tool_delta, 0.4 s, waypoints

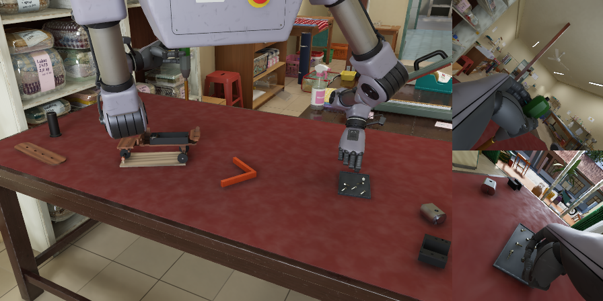R 417 602 1109, 0 100 0, -34 0 -94, 0, tips 15 40 108, 21 51 109, 5 44 68, -12 41 60, -27 39 54. L -138 232 1229, 100 4 -8, -8 21 -97, 27, tips 15 -25 124, 22 -67 125, 5 -67 125, -13 -67 121, -31 -61 109. Base. Camera 1391, 0 43 90, 100 1 0

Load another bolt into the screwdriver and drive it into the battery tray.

R453478470515506522500t502503499i500496498m500500500r500500500l500500499 L501500500500500500485t505467487i499520493m500509496r498504499l498500500 B500500500
